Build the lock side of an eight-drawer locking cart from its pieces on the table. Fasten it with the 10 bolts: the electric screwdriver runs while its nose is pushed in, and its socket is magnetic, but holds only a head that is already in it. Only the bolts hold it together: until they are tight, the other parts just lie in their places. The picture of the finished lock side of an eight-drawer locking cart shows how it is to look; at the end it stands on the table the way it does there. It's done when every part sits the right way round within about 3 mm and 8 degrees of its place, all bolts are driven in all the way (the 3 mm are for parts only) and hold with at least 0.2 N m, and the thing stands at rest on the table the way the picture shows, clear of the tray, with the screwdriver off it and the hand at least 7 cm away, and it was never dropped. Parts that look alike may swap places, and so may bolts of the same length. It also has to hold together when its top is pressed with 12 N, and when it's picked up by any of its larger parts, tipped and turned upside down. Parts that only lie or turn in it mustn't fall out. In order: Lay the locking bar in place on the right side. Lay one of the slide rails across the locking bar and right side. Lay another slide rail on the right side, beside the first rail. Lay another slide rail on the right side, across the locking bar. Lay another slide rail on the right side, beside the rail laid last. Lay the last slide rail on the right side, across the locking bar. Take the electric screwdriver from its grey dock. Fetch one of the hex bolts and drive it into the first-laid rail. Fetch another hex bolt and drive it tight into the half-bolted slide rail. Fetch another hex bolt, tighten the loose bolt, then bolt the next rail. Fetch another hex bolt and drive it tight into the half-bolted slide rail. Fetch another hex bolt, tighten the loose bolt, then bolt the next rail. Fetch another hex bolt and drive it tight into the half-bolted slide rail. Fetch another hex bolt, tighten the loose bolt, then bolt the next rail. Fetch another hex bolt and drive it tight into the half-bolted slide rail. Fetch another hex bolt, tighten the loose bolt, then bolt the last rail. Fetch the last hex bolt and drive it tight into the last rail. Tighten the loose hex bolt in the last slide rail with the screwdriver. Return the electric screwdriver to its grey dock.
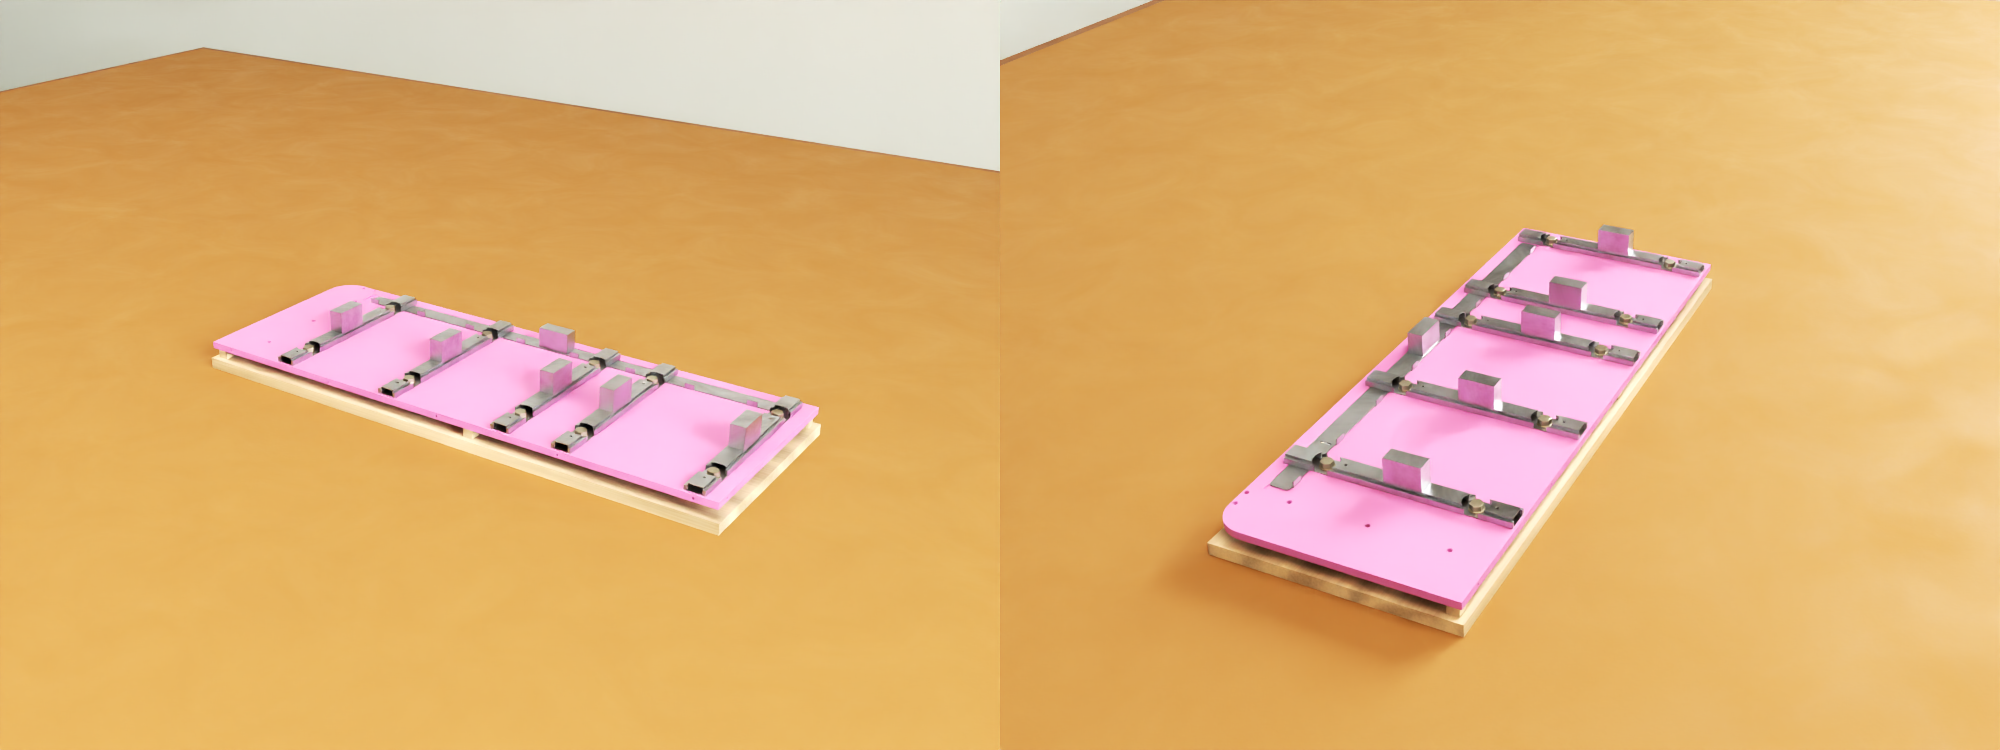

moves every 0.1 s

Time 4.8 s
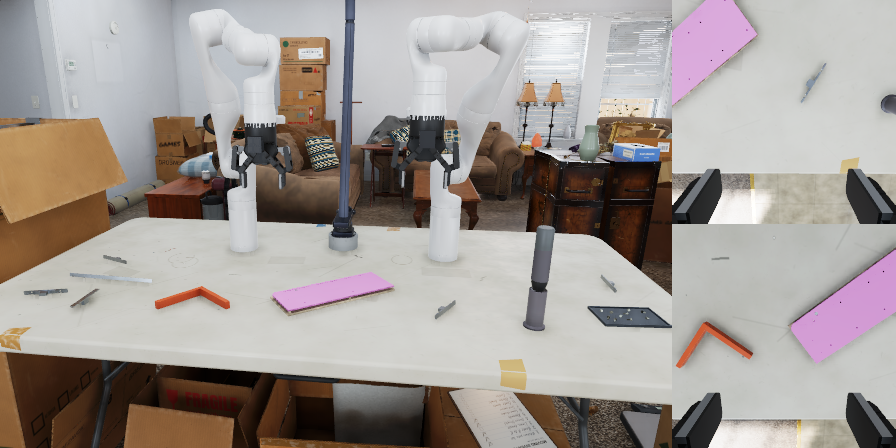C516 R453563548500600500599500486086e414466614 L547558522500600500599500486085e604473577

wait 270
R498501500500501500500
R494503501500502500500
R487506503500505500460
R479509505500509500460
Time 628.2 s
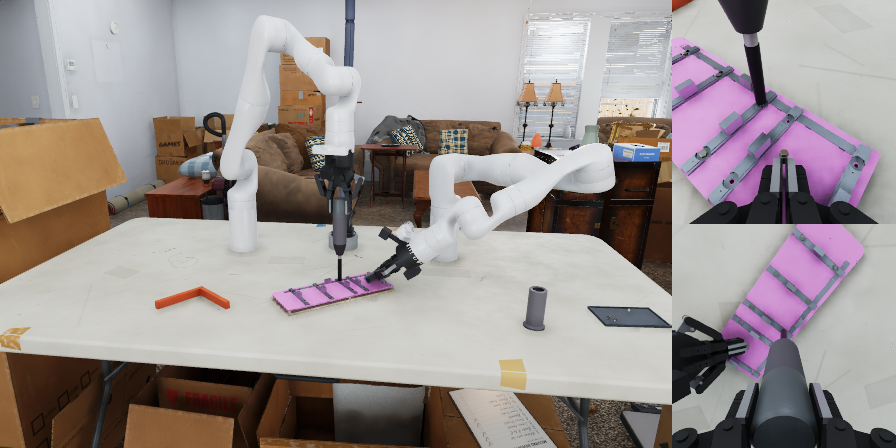C516 R503581564501600501408500539037e456469620 L522628562427561532540500592002e653551545

R500505500
R500506501
R500506501
R500504501
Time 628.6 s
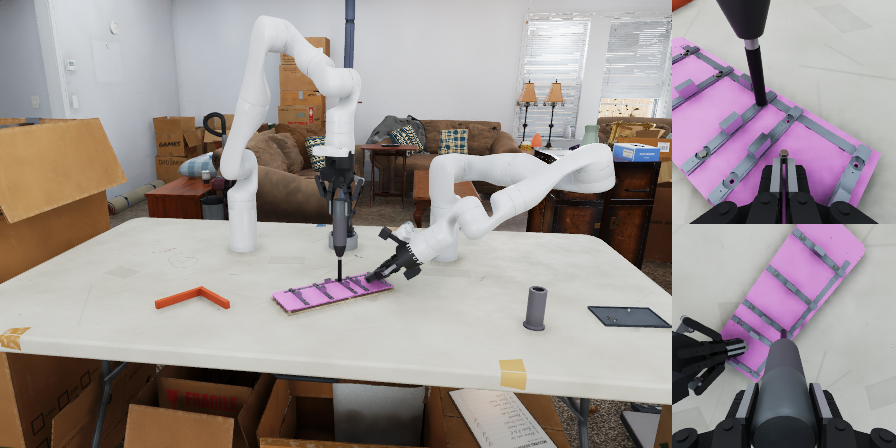C516 R503581565500600501408500539037e456469620 L522628562427561532540500592002e653551545

hold
R501504501
hold
hold
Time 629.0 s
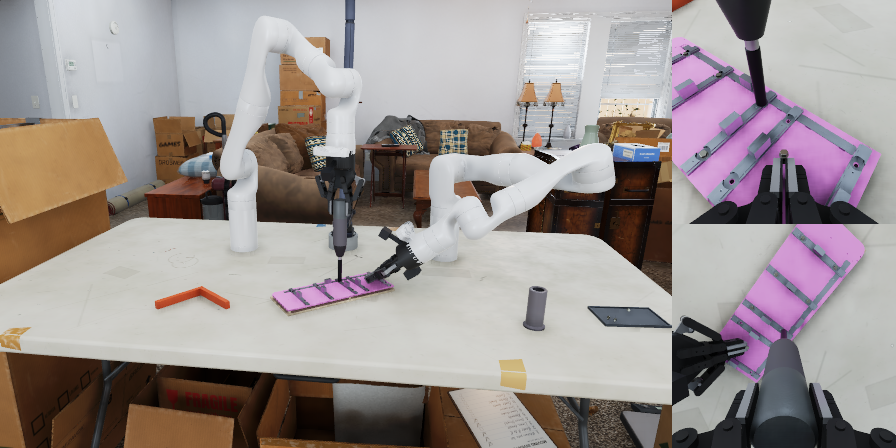C516 R503582565500600501408500539037e456470620 L522628562427561532540500592002e653551545

R500504501
hold
R500505501
hold
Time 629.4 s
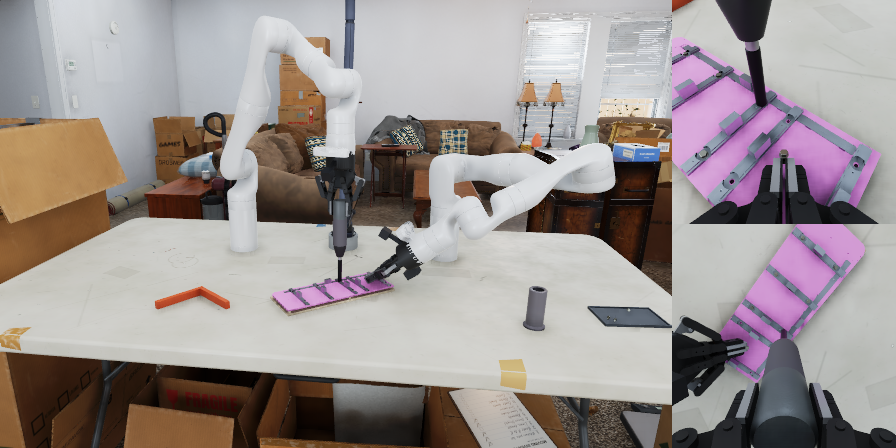C516 R503582565500600501408500539037e456470620 L522628562427561532540500592002e653551545

hold
hold
hold
hold
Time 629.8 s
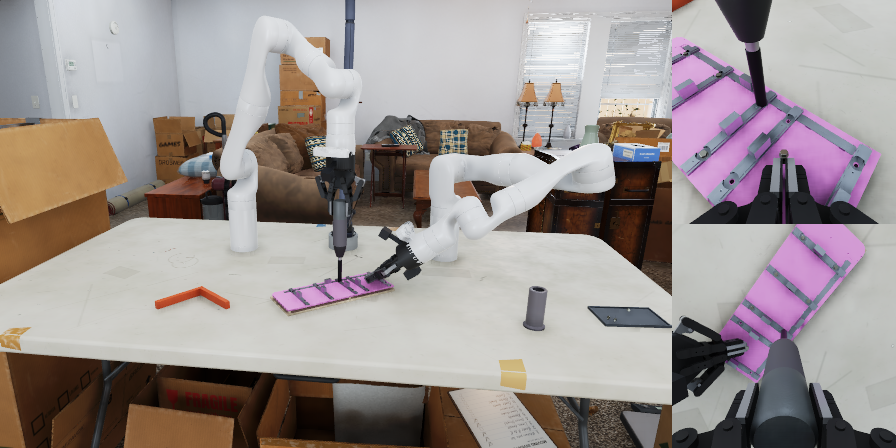C516 R503582565500600501408500539037e457470620 L522628562427561532540500592002e653551545

R500505501
hold
hold
hold
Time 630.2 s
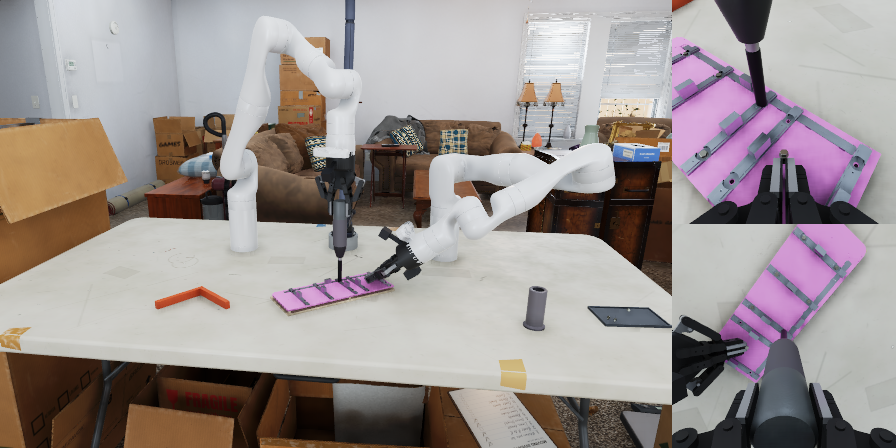C516 R503582565500600501408500538037e457470619 L522628562427561532540500592002e653551545

R500504501
hold
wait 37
R500503501
R500499501
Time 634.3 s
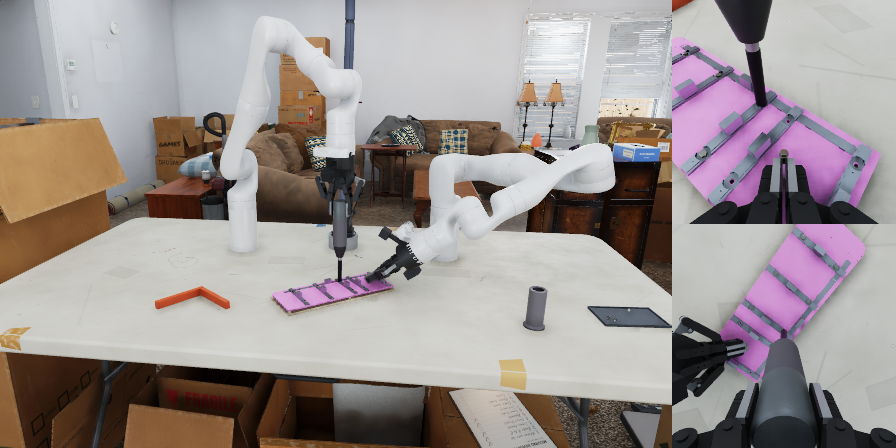C516 R503582565500600501408500539037e456470619 L522628562427561532540500592002e653551545

R500493501
R501483501
R501471501
R502456499 L500502499
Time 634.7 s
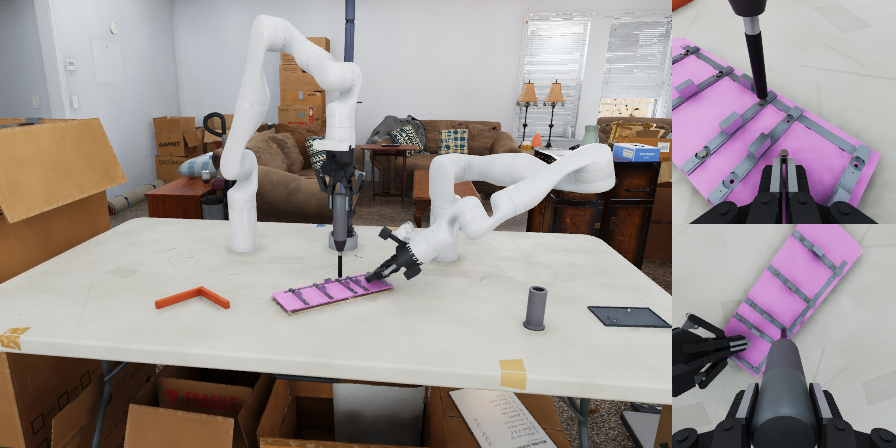C516 R503576565500600500408500539037e455469621 L522628562427561532540499592002e653551545

R502451499 L500500499
R512454499 L500497499500500500500
R525465500 L500493500501500502500
R536482502 L500488500503500506500
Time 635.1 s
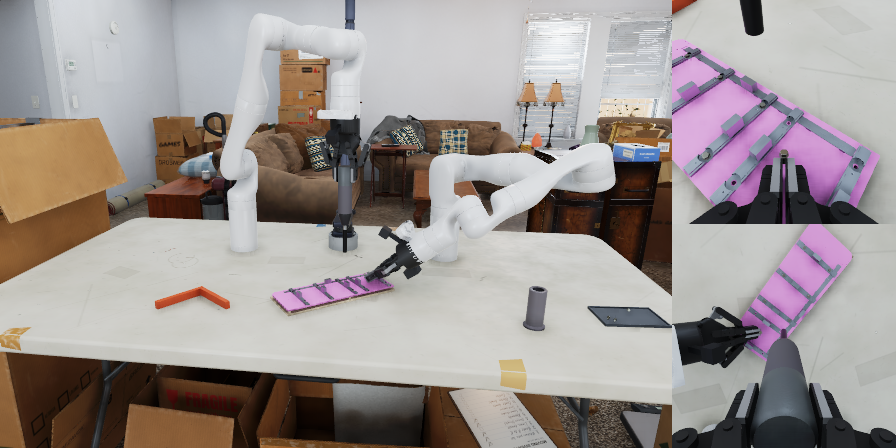C516 R506560564500600500408500539037e454468622 L522627561427561532540499592002e654551545

R539495501 L499485500504500510500
R529503500 L498482500506500514500
R518504500 L498481500508500517500
R507502500 L499482500508500517500
